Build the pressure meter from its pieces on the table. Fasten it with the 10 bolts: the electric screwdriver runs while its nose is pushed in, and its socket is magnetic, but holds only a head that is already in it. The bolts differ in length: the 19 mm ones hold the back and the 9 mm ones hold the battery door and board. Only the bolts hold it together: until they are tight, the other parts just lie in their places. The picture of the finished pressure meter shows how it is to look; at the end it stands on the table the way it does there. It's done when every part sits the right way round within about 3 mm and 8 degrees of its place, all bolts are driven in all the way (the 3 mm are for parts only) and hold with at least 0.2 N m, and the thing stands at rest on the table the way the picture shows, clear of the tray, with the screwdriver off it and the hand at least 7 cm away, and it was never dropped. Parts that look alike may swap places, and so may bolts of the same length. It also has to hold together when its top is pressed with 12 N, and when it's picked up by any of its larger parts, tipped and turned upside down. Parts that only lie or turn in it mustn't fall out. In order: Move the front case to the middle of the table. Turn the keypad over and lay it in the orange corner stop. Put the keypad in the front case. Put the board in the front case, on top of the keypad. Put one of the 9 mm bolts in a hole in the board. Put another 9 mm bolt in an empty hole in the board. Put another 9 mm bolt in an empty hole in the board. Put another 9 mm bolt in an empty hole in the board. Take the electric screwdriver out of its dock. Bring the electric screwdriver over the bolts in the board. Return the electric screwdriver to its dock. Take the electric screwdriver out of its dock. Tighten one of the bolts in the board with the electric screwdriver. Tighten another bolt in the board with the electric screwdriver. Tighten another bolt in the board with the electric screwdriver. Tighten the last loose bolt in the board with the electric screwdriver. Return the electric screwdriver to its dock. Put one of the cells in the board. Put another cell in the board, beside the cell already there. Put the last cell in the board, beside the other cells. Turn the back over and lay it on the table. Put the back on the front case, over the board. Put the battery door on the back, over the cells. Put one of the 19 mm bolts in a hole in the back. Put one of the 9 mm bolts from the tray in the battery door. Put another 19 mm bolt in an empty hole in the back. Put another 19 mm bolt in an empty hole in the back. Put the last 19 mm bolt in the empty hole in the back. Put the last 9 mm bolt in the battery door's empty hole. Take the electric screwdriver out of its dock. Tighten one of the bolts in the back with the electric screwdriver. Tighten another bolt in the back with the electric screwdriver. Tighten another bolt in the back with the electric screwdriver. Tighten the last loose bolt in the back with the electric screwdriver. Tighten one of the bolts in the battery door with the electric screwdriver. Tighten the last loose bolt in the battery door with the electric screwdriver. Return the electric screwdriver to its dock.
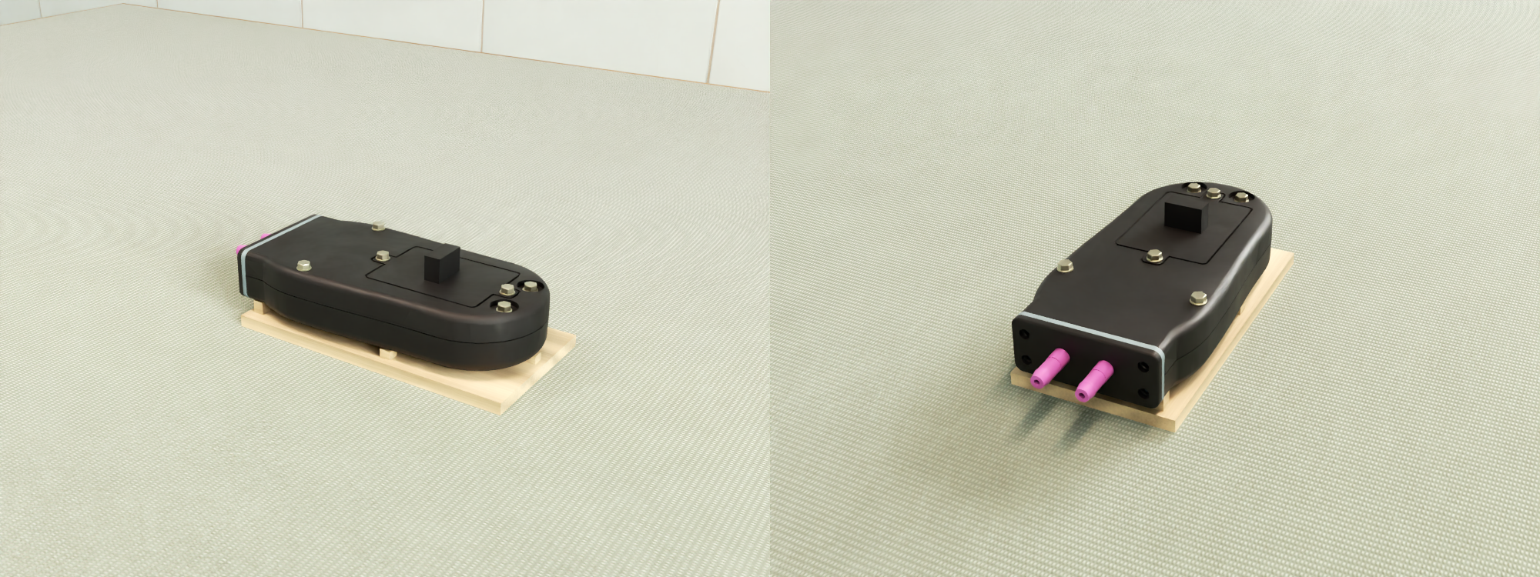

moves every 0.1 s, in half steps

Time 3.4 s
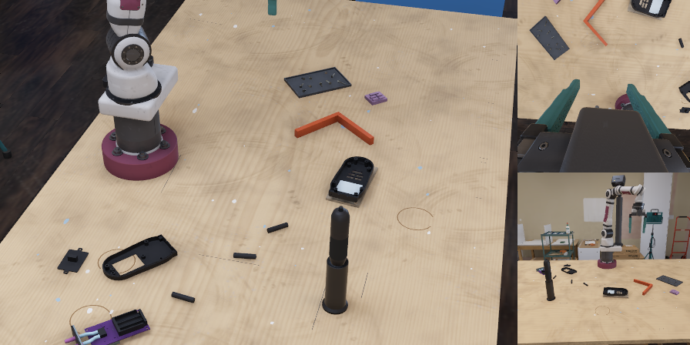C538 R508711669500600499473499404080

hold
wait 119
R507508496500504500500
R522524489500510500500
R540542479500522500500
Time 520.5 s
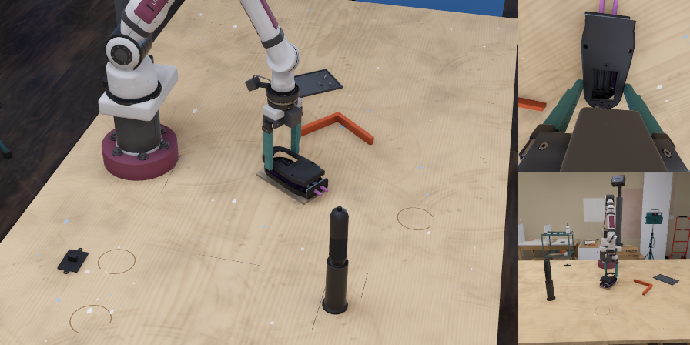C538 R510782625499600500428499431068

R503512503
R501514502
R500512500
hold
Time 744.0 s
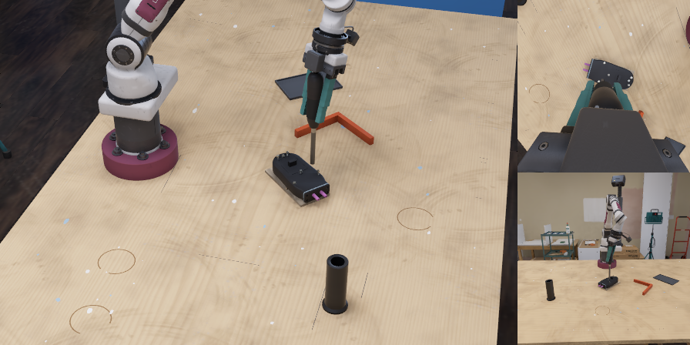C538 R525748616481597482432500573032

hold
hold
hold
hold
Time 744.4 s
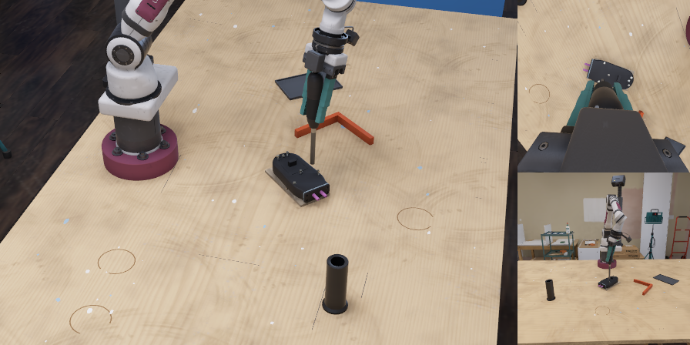C538 R525748616481597482432500573032

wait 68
R501496497
R504488492
R507488487
R506500486
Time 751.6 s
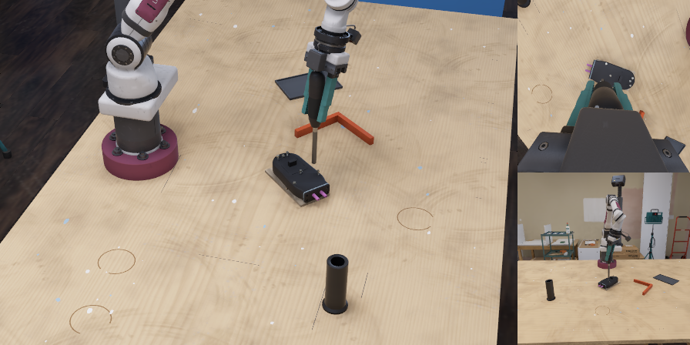C538 R526747614481597483432500573032

R505510488
hold
hold
R500498500
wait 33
R501500502
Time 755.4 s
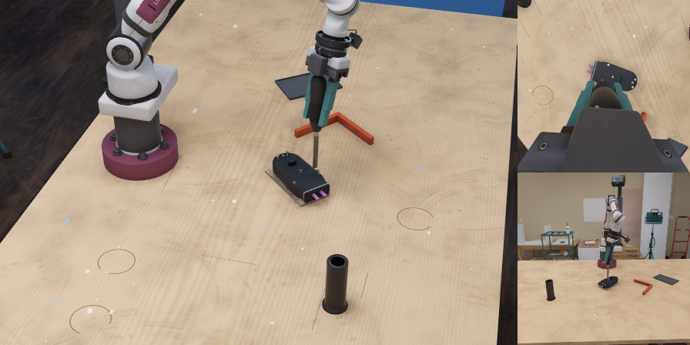C538 R526748613481597482432500573032

R506506506
R510512512
R510510512
R504506507
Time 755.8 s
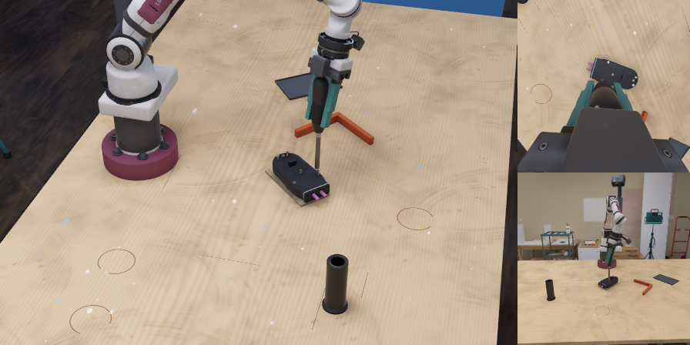C538 R528750614481597482432500573032

R503504503
R501504502
R500504500
R500506500
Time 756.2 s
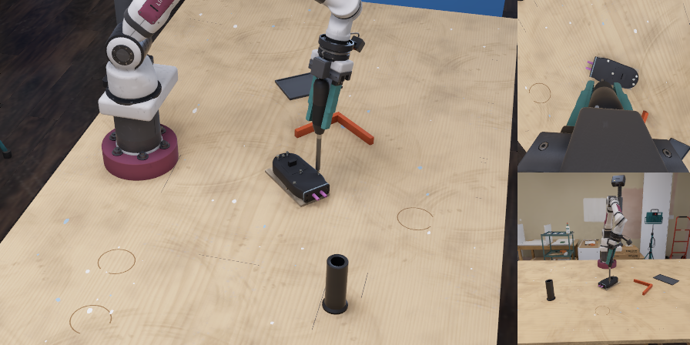C538 R528752615481597482431500573032

R500506500
R500504500
R500506500
R500510500
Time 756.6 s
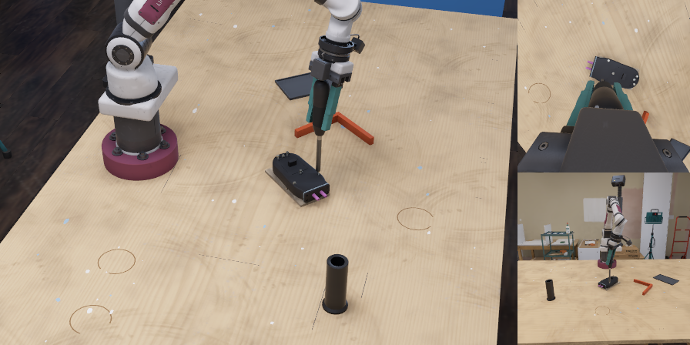C538 R528753615481597482431500573032

R500514500
R500514500
hold
hold
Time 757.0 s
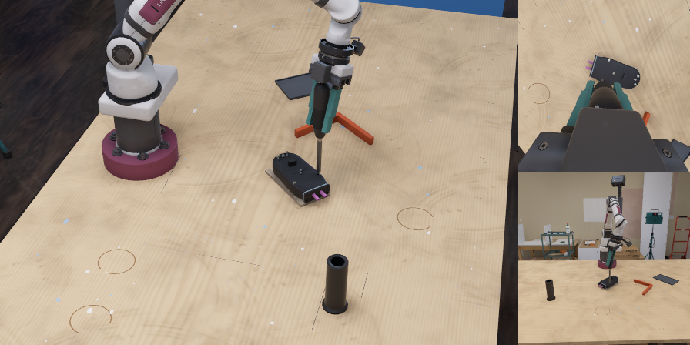C538 R528754615481597482431500573032

hold
hold
hold
hold
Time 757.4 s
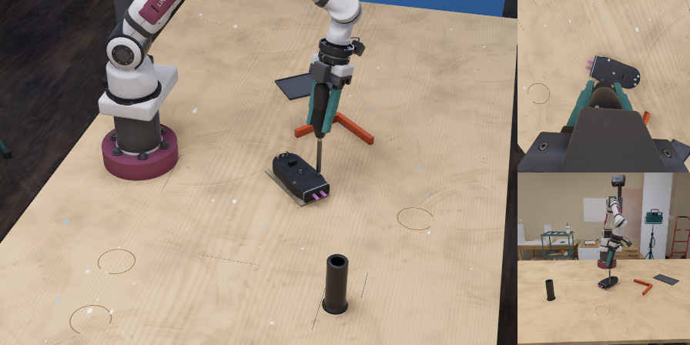C538 R528754615481597482431500573032

hold
hold
R499510498
R499514498
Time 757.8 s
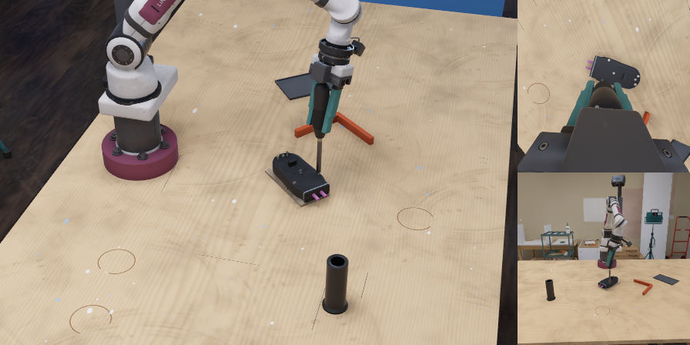C538 R528754615481597483431500573032

R500514500
R498514501
R498516501
hold
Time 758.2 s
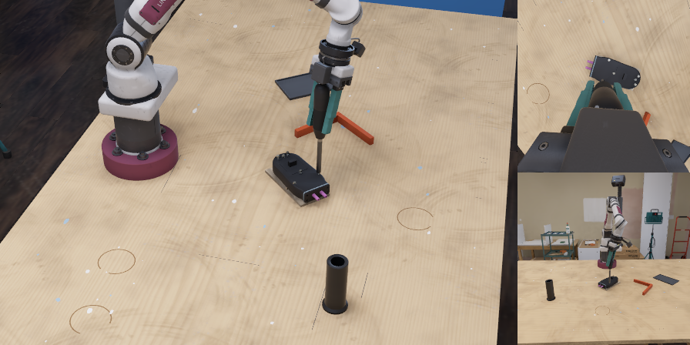C538 R528755615481597482431500573032

R497518499
hold
hold
hold
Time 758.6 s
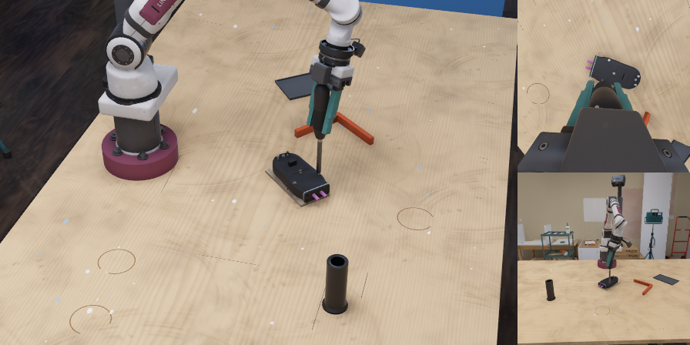C538 R528755615481597482431500573032

hold
hold
hold
R498518501
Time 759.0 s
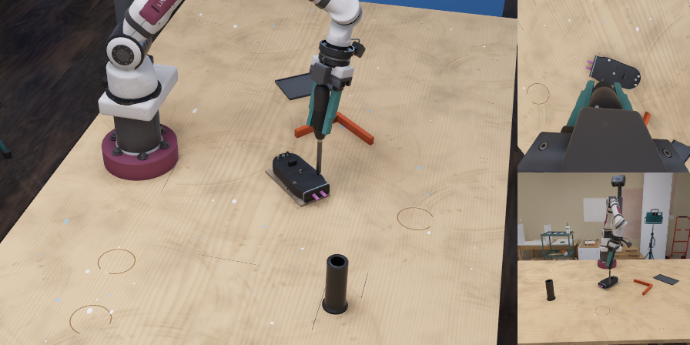C538 R528755615481597482431500573032

hold
R497518499
hold
R497518499
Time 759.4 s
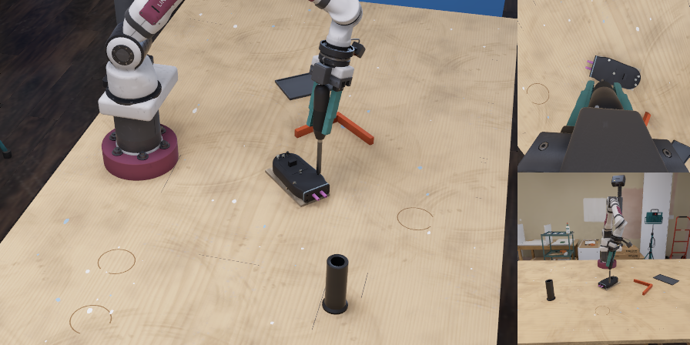C538 R528755615481597482431500573032

hold
hold
hold
R497518499
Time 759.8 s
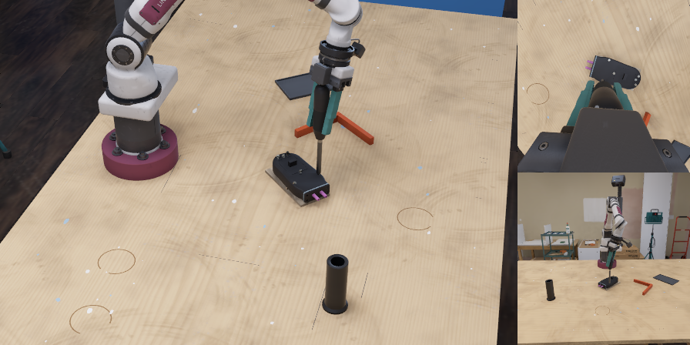C538 R528755615481597482431500573032

hold
R497520499
hold
R498518501
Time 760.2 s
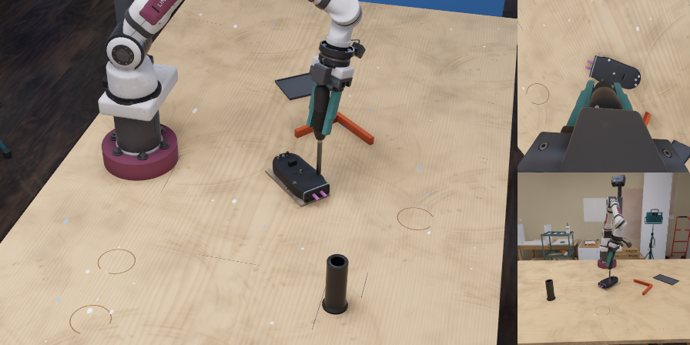C538 R528755615481597482432500573032

hold
hold
R497518499
hold
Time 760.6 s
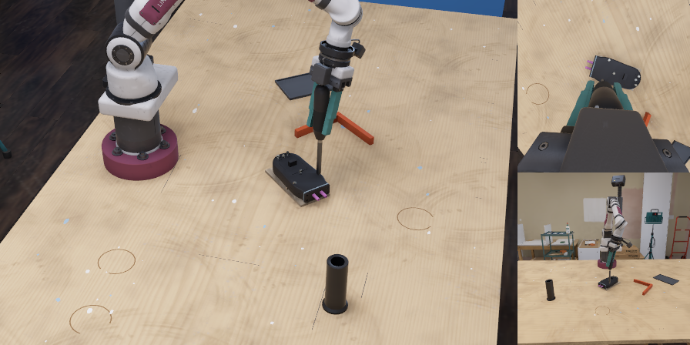C538 R528755615481597482431500573032

R497518499
hold
R497520499
hold
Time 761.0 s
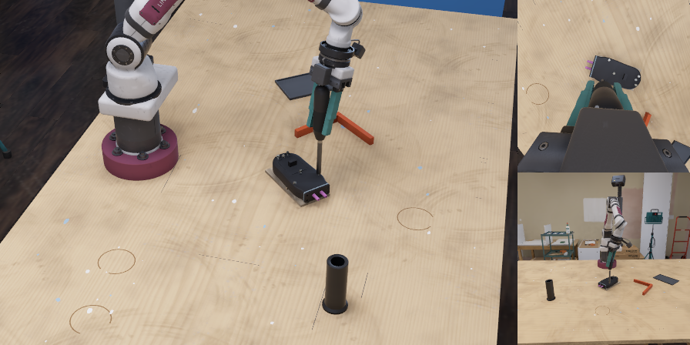C538 R528755615481597482431500573032

R497518499
hold
hold
hold
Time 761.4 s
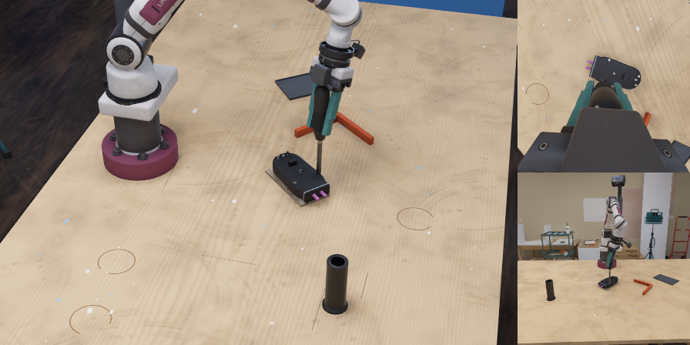C538 R528755615481597482431500573032

R498518501
hold
R497518499
hold
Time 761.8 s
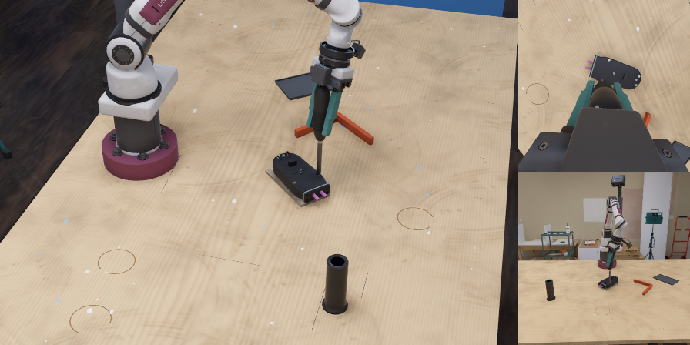C538 R528756615481597482431500573032

R497520499
hold
R498518501
hold
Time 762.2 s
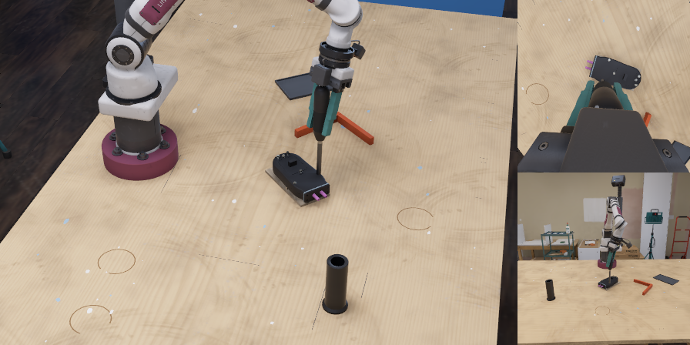C538 R528756615481597482431500573032

hold
hold
hold
hold
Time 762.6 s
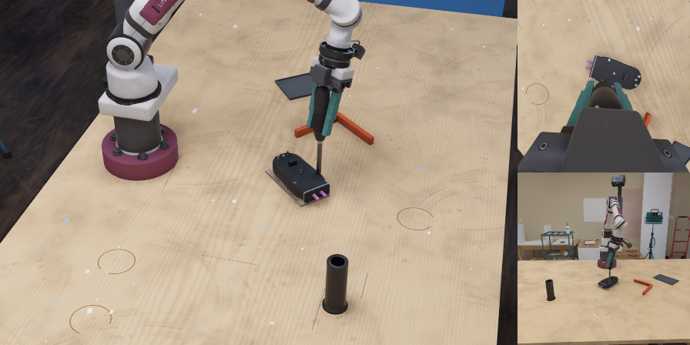C538 R528756615481597482431500573032

hold
hold
hold
hold
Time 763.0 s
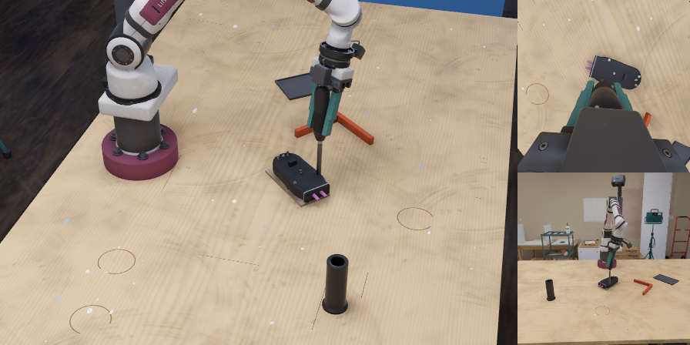C538 R528756615481597482431500573032

hold
hold
hold
hold
hold
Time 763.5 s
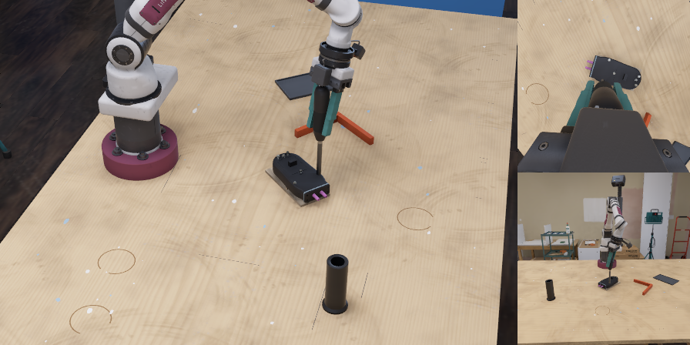C538 R528756615481597482431500573032

hold
hold
hold
hold
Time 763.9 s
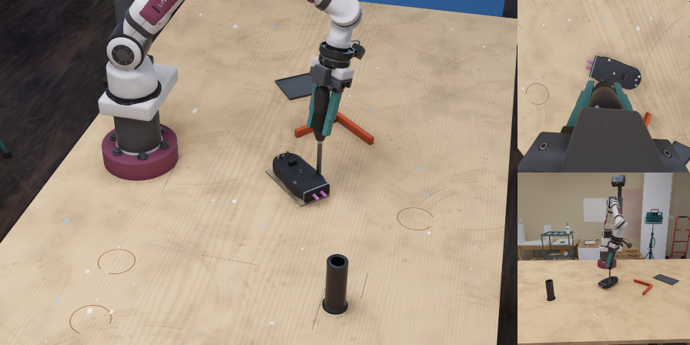C538 R528756615481597482431500573032

hold
hold
hold
hold
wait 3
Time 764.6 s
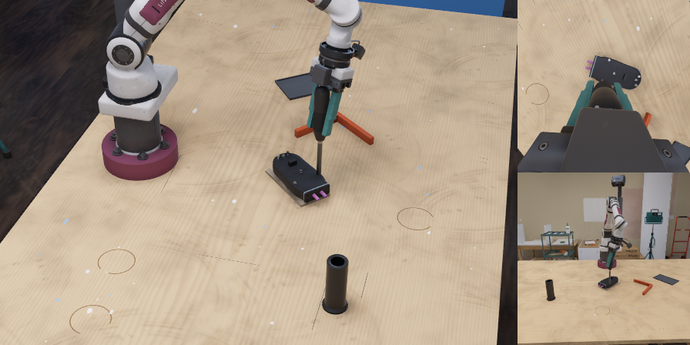C538 R528756615481597482431500573032

hold
hold
hold
hold
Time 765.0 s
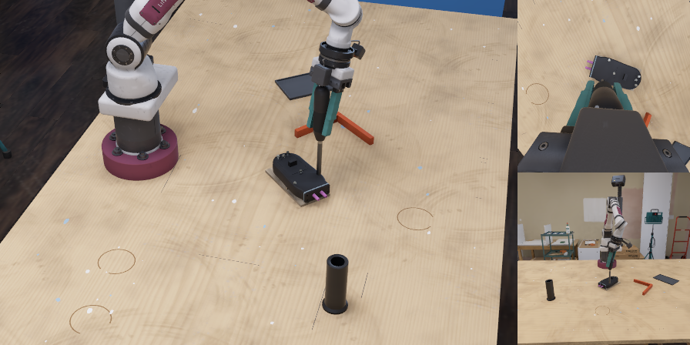C538 R528756615481597482431500573032

hold
hold
hold
hold
hold
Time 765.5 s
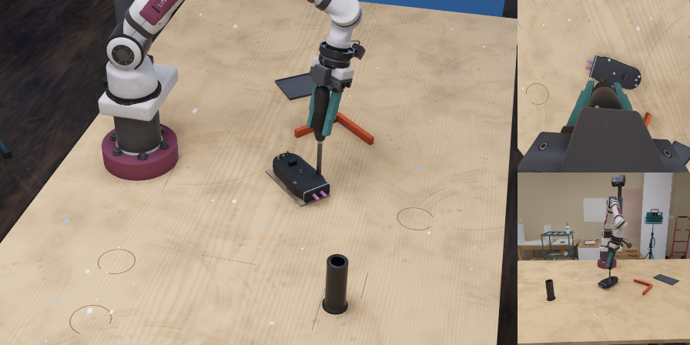C538 R528756615481597482431500573032

hold
hold
hold
hold
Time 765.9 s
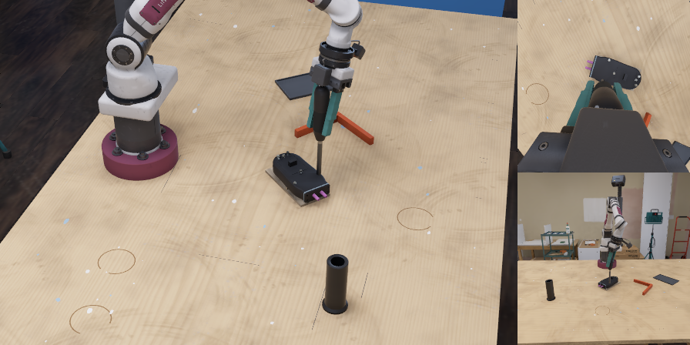C538 R528756615481597482431500573032

hold
R497518499
hold
R499518498
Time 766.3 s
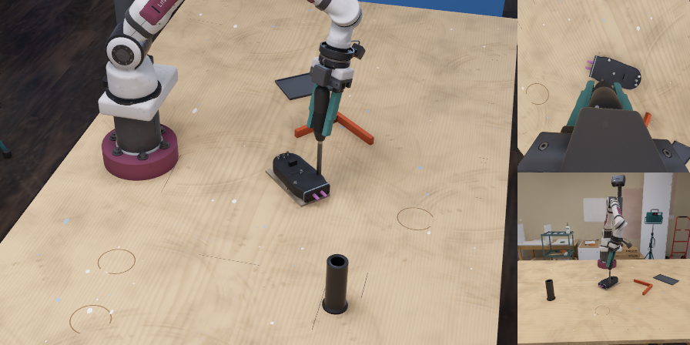C538 R528756615481597482431500573032

hold
hold
hold
hold
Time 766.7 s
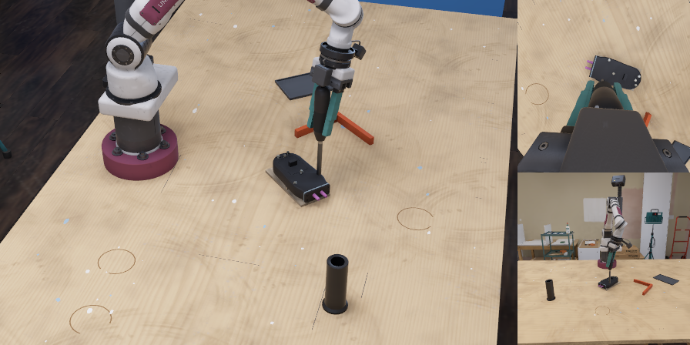C538 R529756615481597483432500573032

hold
hold
hold
hold
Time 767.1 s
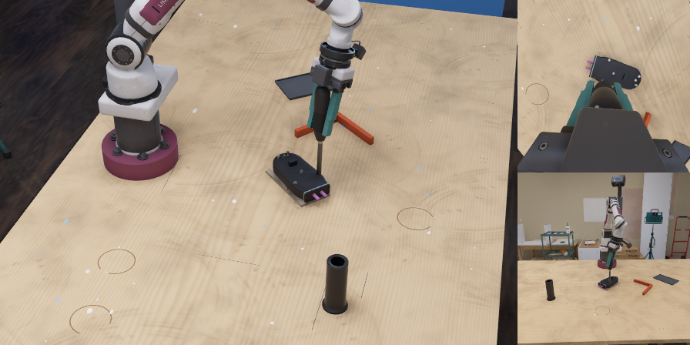C538 R529756615481597483432500573032

hold
hold
hold
hold
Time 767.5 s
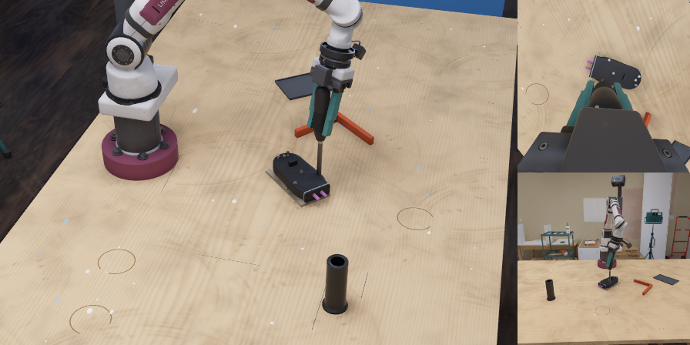C538 R529756615481597483432500573032

hold
hold
hold
hold
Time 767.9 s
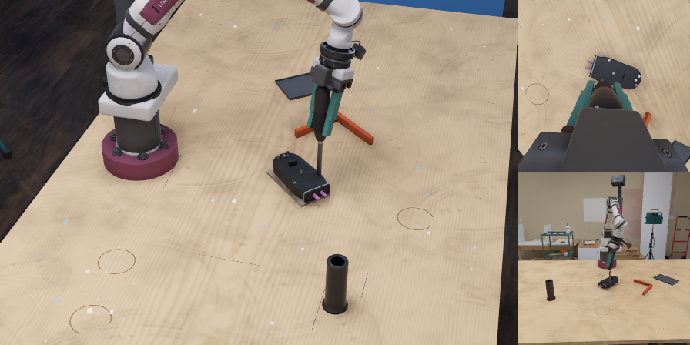C538 R529756615481597483432500573032

hold
hold
hold
hold
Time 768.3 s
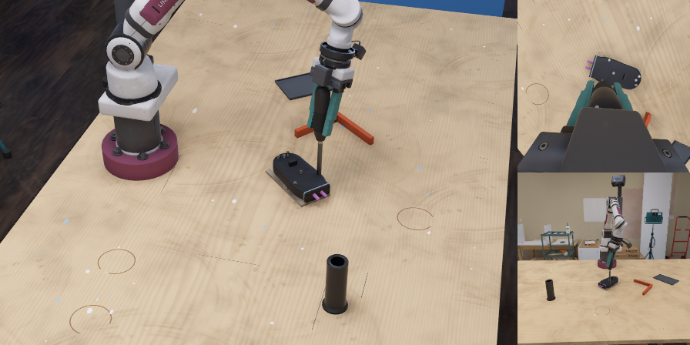C538 R529756615481597483432500573032

hold
hold
hold
hold
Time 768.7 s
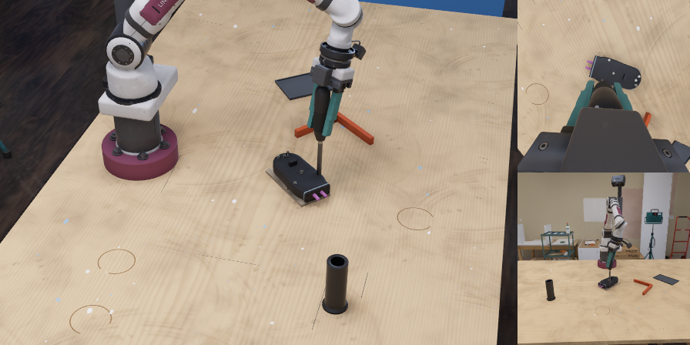C538 R529756615481597483432500573032

hold
hold
hold
hold
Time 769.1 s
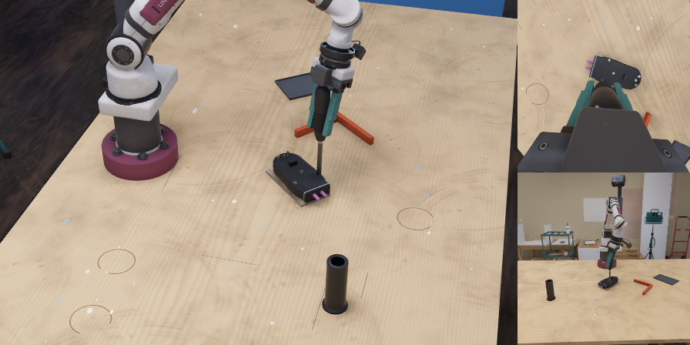C538 R529756615481597483432500573032

hold
hold
hold
hold
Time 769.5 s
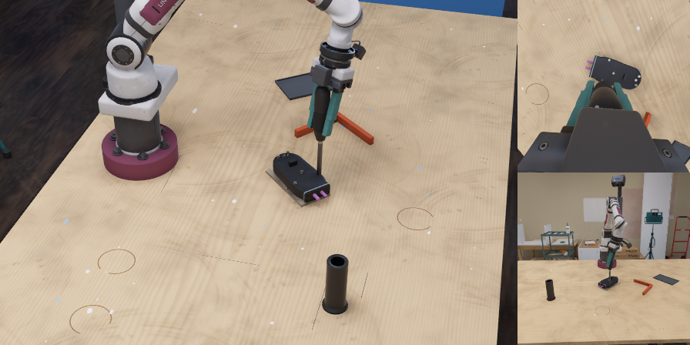C538 R529756615481597483432500573032

hold
hold
hold
hold
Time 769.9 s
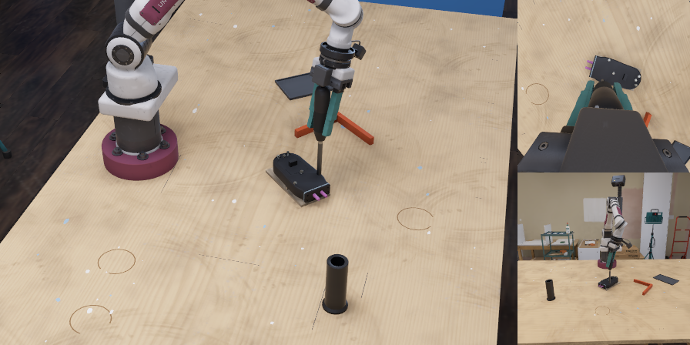C538 R529756615481597483432500573032

hold
hold
hold
hold
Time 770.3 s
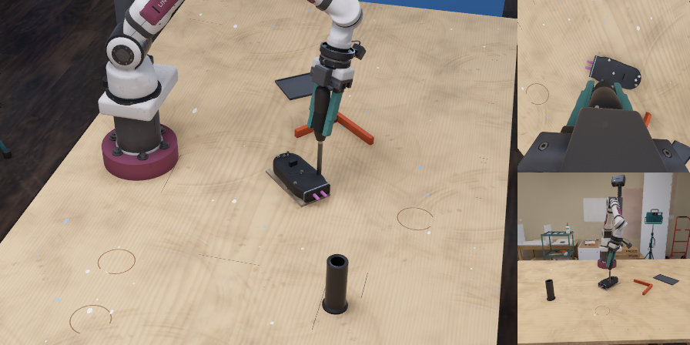C538 R529756615481597483432500573032

hold
hold
hold
hold
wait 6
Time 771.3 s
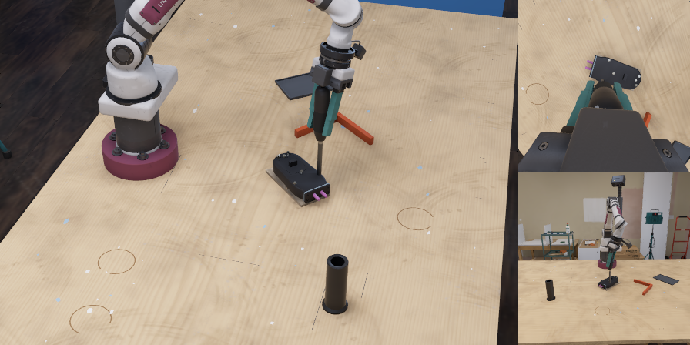C538 R529756615481597482432500573032

hold
hold
hold
hold
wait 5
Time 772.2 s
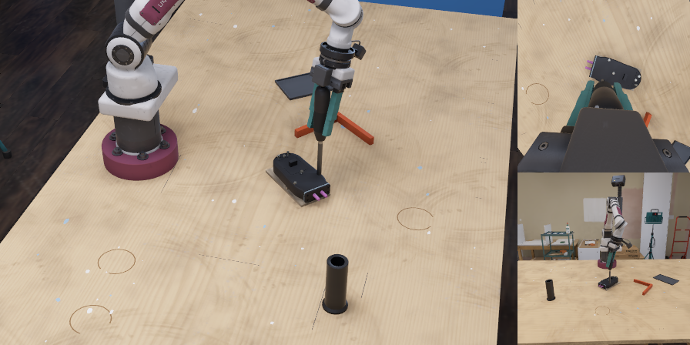C538 R529756615481597482432500573032

hold
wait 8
R497512499
R497500499
R495492504496500499500
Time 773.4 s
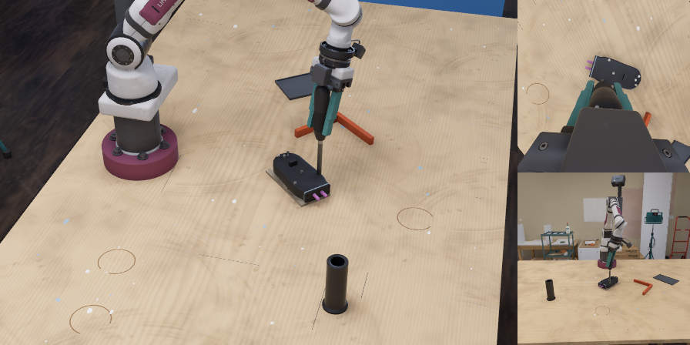C538 R528755615482597482432500573032

R490496514486500494500
R484502524477500488500
R481504527475500487500
R481506527477502486500
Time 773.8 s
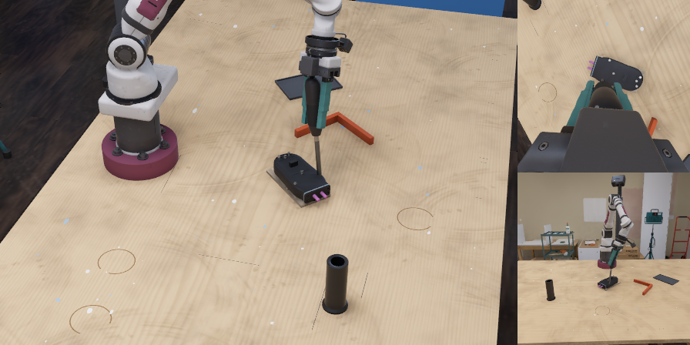C538 R526755619492593465432521571032

R481508527479502488500
R482508529480502489500
R482508529478502490500
R486508523482502491500
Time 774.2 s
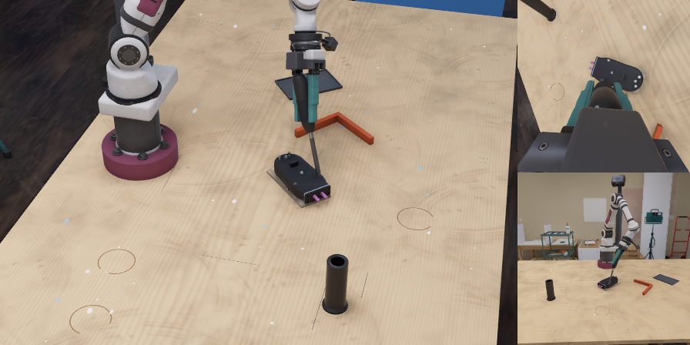C538 R522757625501586449436540566032

hold
R501496502
R502490499
R503484497505500503500
